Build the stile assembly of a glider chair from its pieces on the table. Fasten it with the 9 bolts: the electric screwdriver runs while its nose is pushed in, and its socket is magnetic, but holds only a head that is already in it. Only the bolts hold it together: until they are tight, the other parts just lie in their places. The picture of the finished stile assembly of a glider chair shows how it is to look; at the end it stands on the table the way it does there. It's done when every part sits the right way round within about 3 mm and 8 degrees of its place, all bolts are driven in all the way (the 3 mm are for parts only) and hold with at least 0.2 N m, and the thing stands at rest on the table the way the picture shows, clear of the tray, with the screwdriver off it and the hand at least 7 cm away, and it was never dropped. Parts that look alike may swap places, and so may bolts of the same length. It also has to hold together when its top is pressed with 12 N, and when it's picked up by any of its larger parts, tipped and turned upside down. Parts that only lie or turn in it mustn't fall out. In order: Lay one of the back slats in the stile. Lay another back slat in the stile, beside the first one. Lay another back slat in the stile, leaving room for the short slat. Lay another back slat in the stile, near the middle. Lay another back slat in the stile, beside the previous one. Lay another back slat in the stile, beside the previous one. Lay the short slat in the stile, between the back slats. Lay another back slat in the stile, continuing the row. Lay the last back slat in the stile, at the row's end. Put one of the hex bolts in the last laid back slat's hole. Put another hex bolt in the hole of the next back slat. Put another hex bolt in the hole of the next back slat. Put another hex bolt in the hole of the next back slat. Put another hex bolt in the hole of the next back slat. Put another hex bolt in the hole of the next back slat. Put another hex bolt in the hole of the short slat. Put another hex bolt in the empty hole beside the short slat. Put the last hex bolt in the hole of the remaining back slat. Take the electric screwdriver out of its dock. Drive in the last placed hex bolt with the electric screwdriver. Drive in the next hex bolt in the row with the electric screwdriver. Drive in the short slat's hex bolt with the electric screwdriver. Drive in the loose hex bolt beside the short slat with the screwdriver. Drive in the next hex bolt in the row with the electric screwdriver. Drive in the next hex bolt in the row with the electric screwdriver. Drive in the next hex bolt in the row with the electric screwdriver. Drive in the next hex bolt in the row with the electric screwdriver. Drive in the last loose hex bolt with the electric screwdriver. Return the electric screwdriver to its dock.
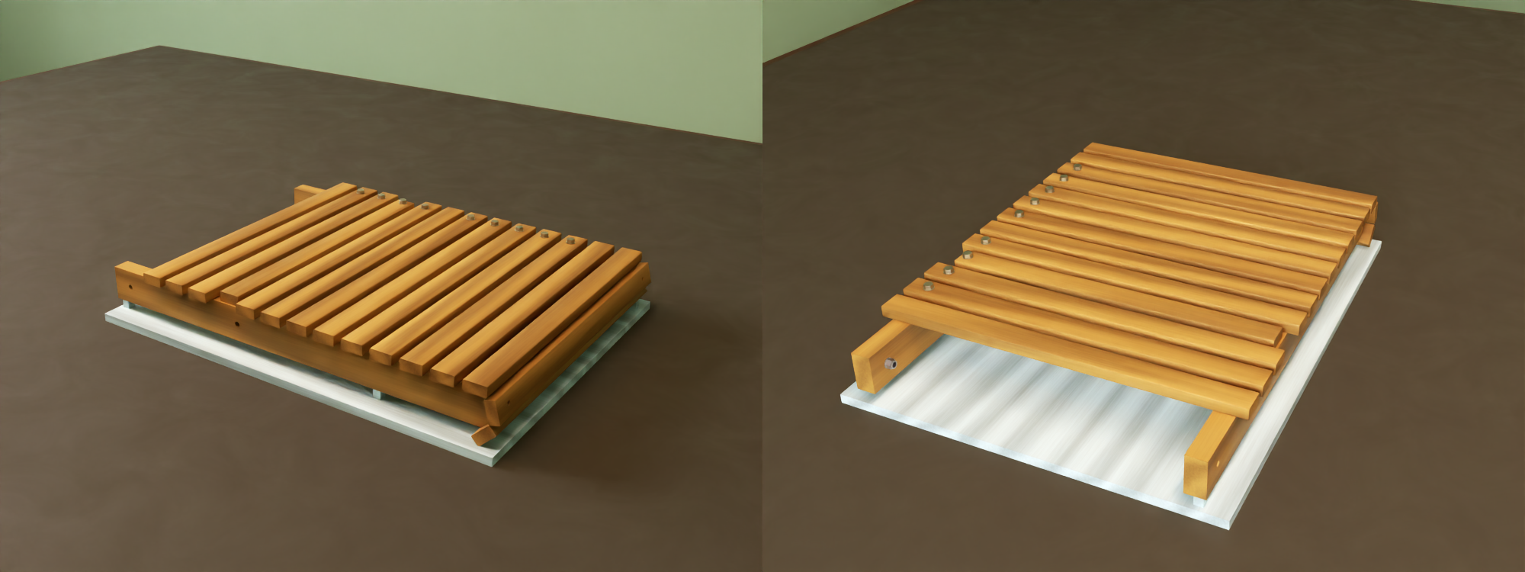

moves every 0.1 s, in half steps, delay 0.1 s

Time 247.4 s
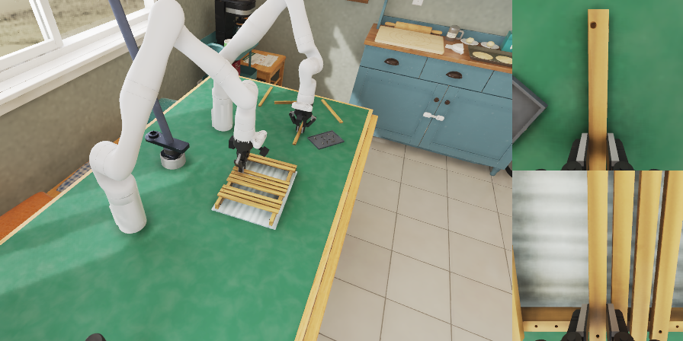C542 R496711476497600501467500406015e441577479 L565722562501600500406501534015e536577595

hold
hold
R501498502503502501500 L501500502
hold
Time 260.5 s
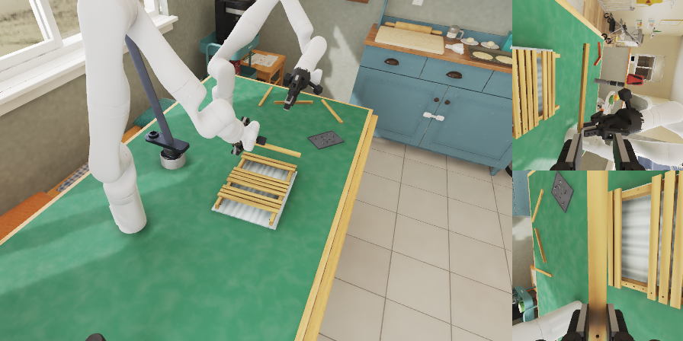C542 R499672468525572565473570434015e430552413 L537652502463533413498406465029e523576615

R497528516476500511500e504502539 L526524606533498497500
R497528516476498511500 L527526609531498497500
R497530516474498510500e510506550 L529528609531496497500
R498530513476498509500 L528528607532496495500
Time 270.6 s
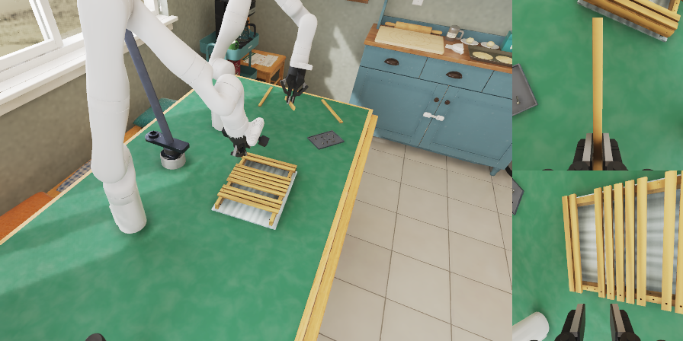C542 R498675460518587545466549420023e426551417 L546682556486594469401487504007e499561607

R501444457530502489500e472496470 L479482401477554483500
R503444463530502489500 L478484399477554483500
R506468483523502492500 L480484399476554481500
R508498504513500495500 L480484399475554479500
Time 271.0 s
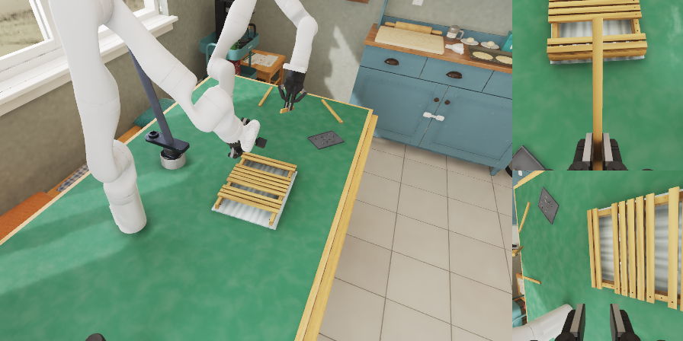C542 R499663452527575561470567432023e419550411 L542678535483590461410502544007e505564610

R504514511 L477482398475554477500
L476482394475554477500
L476482394474552475500
L477482396471552474500
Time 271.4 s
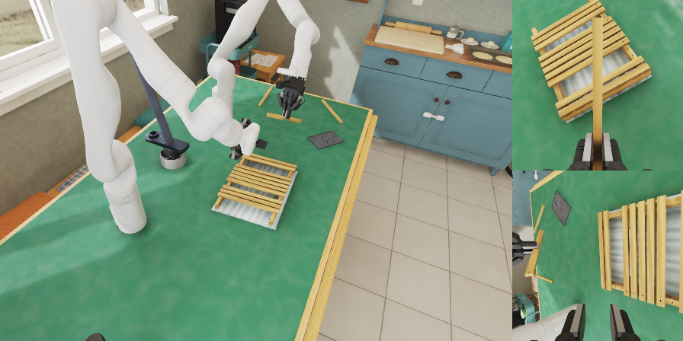C542 R500663452529570565471571436023e422551410 L537675513479586453436525573007e518571611

R500500500 L477482398471550472500
L480482399473550472500
L479480397472548470500
L479480395469548469500
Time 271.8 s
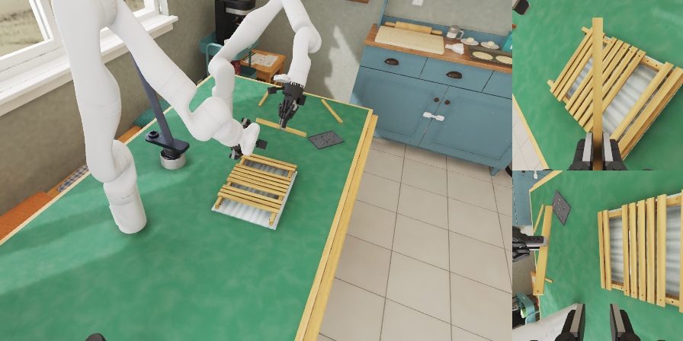C542 R500663452528570565471571436023e422551410 L532671491476580445474549583007e533579606

L479482395469546469500
L478486399471544468500
L478498410478534474500
L478514423485522482500
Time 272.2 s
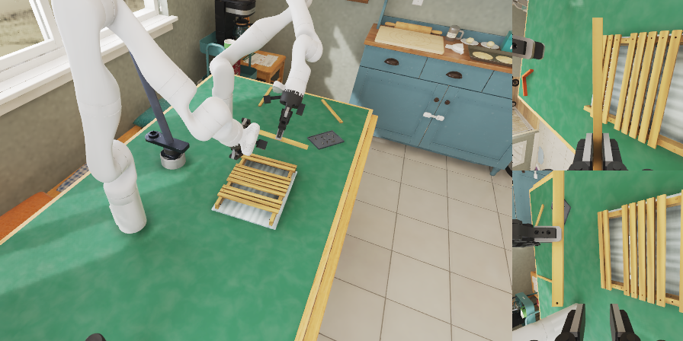C542 R500663452528570565471571436023e422551410 L528667470473573437515567572007e547587595

L484524444492510490500
L490524466496504495500
L497518486
hold
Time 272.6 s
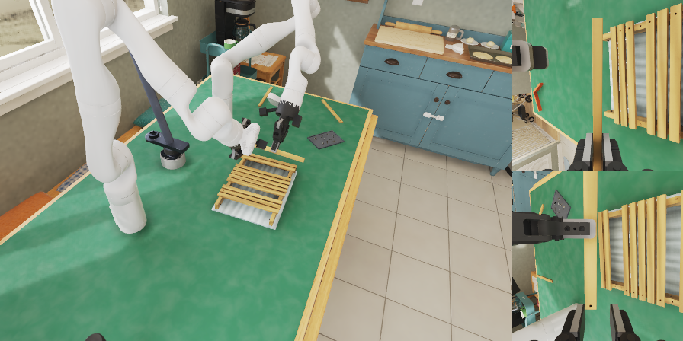C542 R500663452528570565471571436023e422551410 L524671457471571436529571565007e553590583

hold
L501500502500498500500
hold
hold
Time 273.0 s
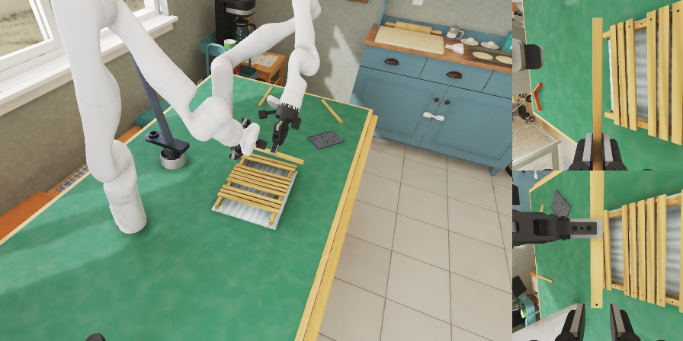C542 R500663452528570565471571436023e422551410 L523672456472571435529571565007e553590582

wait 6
R501502502
R505510509
R509520520
R513530529
